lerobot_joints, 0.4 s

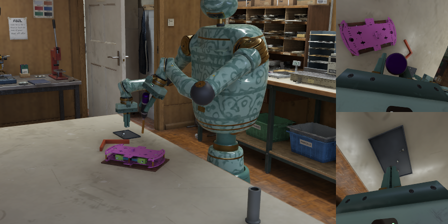R joints 1 51 -7 105 84 -109 142, 351 -426 53, 0 0 -100, 100 -3 0, 2. L joints 67 13 -76 115 78 -112 144, 422 -50 234, 42 -26 -87, 20 -91 37, 31. Torso joints 365. Base. Camera 1178 1574 626, -46 -86 -23, -88 47 1
{"right_j1.pos": 0.9, "right_j2.pos": 50.8, "right_j3.pos": -6.9, "right_j4.pos": 104.6, "right_j5.pos": 83.9, "right_j6.pos": -108.7, "right_j7.pos": 142.3, "right_grip.pos": 2, "left_j1.pos": 67.2, "left_j2.pos": 13.2, "left_j3.pos": -76.3, "left_j4.pos": 114.8, "left_j5.pos": 77.6, "left_j6.pos": -112.5, "left_j7.pos": 143.8, "left_grip.pos": 28, "t1.pos": 365.1, "forward.pos": 0.0, "left.pos": 0.0, "turn_left.pos": 0.0}

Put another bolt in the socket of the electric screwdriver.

{"right_j1.pos": 1.1, "right_j2.pos": 47.8, "right_j3.pos": -6.0, "right_j4.pos": 105.1, "right_j5.pos": 86.5, "right_j6.pos": -107.9, "right_j7.pos": 143.0, "right_grip.pos": 0, "left_j1.pos": 66.5, "left_j2.pos": 13.7, "left_j3.pos": -76.2, "left_j4.pos": 114.7, "left_j5.pos": 76.8, "left_j6.pos": -111.4, "left_j7.pos": 142.9, "left_grip.pos": 20, "t1.pos": 366.6, "forward.pos": 0.0, "left.pos": 0.0, "turn_left.pos": 0.0}
